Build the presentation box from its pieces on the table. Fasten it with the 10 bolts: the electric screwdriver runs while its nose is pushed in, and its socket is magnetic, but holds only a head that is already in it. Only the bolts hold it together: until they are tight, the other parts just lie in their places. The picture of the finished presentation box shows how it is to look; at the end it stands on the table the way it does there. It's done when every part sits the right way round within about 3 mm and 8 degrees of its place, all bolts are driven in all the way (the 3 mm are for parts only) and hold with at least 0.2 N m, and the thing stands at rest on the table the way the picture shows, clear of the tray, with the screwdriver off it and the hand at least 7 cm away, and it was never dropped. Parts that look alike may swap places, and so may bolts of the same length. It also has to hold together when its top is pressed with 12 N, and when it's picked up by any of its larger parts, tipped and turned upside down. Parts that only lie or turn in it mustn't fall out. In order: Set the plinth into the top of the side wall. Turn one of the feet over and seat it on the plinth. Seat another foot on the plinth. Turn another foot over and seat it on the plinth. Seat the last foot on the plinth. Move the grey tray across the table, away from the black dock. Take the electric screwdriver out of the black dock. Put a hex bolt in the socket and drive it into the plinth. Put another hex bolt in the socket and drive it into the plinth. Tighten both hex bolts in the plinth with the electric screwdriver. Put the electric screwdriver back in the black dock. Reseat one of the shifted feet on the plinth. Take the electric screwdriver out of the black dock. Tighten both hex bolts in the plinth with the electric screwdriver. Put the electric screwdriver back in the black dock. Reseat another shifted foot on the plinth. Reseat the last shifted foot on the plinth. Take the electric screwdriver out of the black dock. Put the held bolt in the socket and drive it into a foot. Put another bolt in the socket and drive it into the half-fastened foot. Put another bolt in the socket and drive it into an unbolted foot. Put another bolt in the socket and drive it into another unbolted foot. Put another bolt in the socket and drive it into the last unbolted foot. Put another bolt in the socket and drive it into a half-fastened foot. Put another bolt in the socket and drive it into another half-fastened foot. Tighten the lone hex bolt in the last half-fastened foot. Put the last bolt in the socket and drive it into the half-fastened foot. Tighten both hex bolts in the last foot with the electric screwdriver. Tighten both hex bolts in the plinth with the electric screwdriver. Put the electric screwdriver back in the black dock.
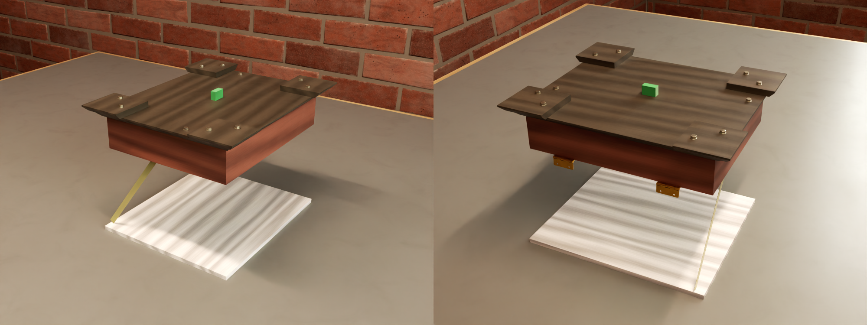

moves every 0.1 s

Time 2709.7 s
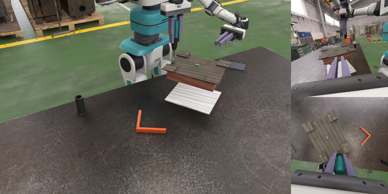C537 R534627525504600493409501458027e461566504 L596648565431514429428500569013e611637681

R498499501500533501500
R498499500500533501500
R498499500501533501500
R498500500500533500500e504494501
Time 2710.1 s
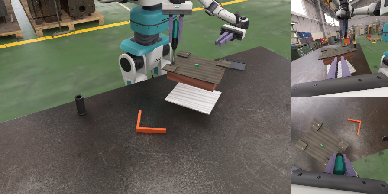C537 R534627525500600492400501508027e464565504 L596648565431514429428500569013e611637681

R499500501500527501500
R499500500500514501500
R499500500500504501500
hold
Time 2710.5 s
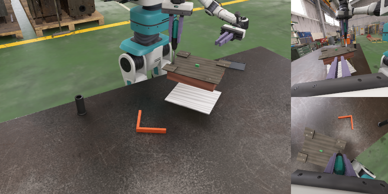C537 R533627525498600492406501533027e464563505 L596648565431514429428500569013e611637681

hold
hold
hold
hold
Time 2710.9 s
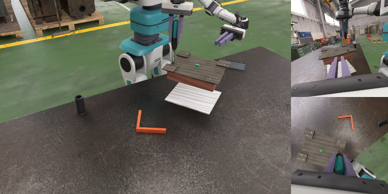C537 R533627525498600492406501533027e464563505 L596648565431514429428500569013e611637681

hold
hold
hold
hold
hold
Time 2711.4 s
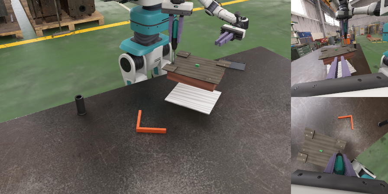C537 R533627525498600492405501533027e464563505 L596648565431514429428500569013e611637681

hold
hold
hold
hold
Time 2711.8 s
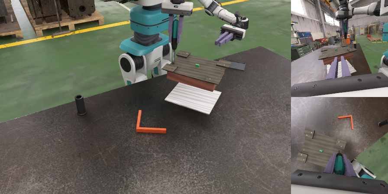C537 R533627525498600492405501533027e464563505 L596648565431514429428500569013e611637681

hold
hold
hold
hold
